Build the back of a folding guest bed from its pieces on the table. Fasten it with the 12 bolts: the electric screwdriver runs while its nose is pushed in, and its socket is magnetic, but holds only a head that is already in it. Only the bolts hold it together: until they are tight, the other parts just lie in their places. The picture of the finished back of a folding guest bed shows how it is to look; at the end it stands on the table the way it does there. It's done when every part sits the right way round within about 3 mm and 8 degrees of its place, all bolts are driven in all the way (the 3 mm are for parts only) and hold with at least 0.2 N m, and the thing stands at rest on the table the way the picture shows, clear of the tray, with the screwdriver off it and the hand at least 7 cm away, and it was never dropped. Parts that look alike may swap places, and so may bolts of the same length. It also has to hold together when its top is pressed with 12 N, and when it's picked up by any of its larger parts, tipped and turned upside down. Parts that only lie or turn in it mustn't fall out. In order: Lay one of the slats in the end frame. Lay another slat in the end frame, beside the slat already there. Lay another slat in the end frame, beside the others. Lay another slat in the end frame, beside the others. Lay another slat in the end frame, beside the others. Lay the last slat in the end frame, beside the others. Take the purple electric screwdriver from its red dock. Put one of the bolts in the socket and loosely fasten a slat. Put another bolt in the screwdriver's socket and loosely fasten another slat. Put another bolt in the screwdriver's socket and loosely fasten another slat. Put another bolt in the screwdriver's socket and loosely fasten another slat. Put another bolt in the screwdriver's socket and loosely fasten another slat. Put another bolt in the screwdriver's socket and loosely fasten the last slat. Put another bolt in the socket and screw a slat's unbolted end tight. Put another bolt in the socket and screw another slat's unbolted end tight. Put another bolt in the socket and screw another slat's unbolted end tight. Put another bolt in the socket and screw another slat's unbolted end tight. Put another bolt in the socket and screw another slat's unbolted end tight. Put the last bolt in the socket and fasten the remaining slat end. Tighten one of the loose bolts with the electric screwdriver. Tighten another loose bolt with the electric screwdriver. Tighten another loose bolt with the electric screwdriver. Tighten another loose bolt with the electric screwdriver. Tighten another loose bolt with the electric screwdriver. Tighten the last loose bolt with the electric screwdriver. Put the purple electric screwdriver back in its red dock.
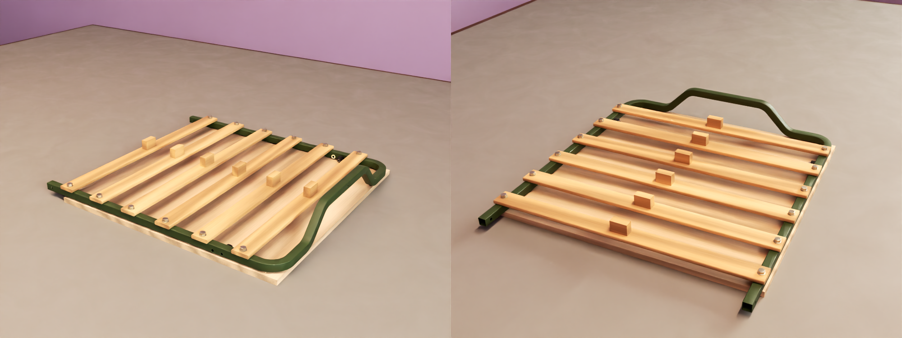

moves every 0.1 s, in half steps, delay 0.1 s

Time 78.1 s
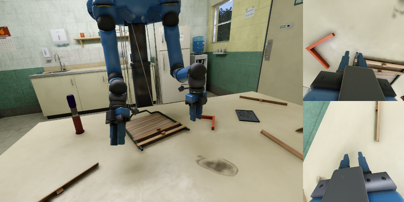C519 R458581361496578437418534547030e440539476 L547584408499600499413499451028e541535487

R432520483509520529500
R436518485509520529503
R440516487509518526500
R447514489508516522500
R462510492506512516500
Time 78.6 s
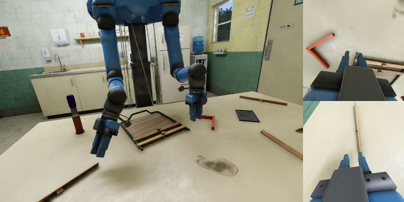C519 R440586356464577447423508563030e441534466 L547584408500600499413499451028e541535487

R478504495503506510503
R489500499501502504495
hold
hold
hold
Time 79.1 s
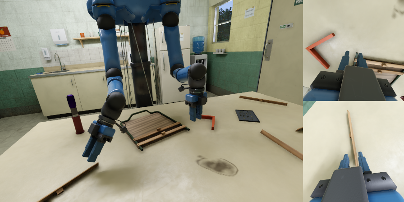C519 R434588355455575451426499567028e442531461 L547584408499600499413499451028e541535487

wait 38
R500500500
R500510503
R501524507
R501536507
R499538506
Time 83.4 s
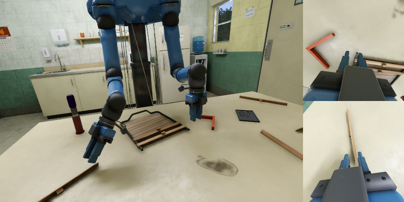C519 R434591356455575451426499567028e442531461 L547584408499600499413499451028e541535487

R498532501
R500526500
R500516500
hold
hold
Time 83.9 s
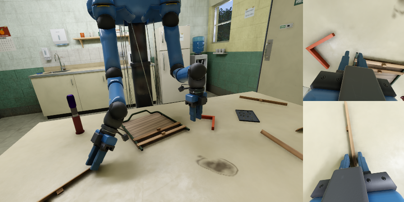C519 R434599356455575451426499567028e442530459 L547584408499600499413499451028e541535487

R500498500500500500472
hold
hold
hold
hold
hold
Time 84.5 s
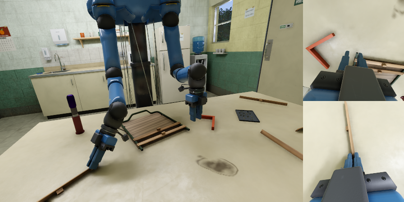C519 R433599356455575451426499567004e442530459 L547584408499600499413499451028e541535487

hold
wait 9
R501488502 L489496499501498502500
R500470503 L469488500504492507500
R513460515496496495500 L442480499506486513505
R533460540487494487500 L417472493508482519500
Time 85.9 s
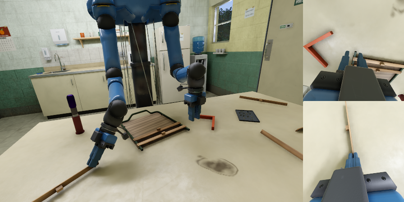C519 R434596356455575451426499567004e442531461 L544583407497600500414497449028e540534486

R551466562479492481500 L401464493509478524503
R561474571475488479500 L398460496510476525500
R565480573474488478500 L398460493510476525500
R567482575474488478500 L397464491512476527500
R567482575475488476500 L399464490512476527500
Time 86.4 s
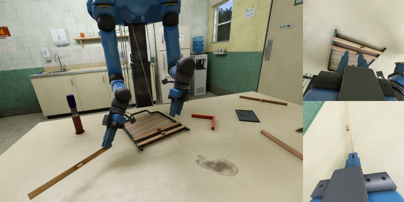C519 R447587372473571435423524559004e438542487 L518574405475597505428486432031e535531480

R568482573474488475500 L397464489510476525500
R571480574474488475500 L400466489510476525500
R569478575474488478500 L404470491509478524504
R568478576474488478500 L423472491507482521500
R568478576474488475500 L447480495504488515500
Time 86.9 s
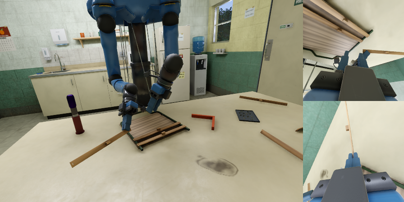C519 R465581393495557418426553541004e429545512 L491565402452588507449479416031e530527475

R566478577474486475500 L471488496502492509500
R566478577475486476500 L489494499501496504497
R565478576475488476500
R561478571477488478500
R551484559480490482500
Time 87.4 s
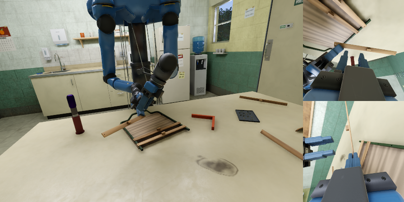C519 R482575414515535408437576519004e416543523 L483562401446584505457477413035e528527475

R537490542487492487500
R522494523492496494500
R509498508497498497500
hold
hold
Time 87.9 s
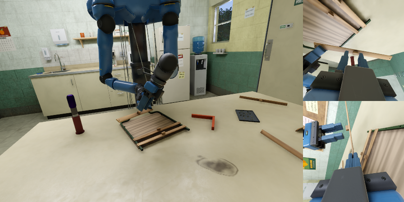C519 R490572424523523405445583507004e411542522 L483562401445584505457477413032e528527475

hold
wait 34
L497502500
L489510496
L482516491500502500500
L483518496
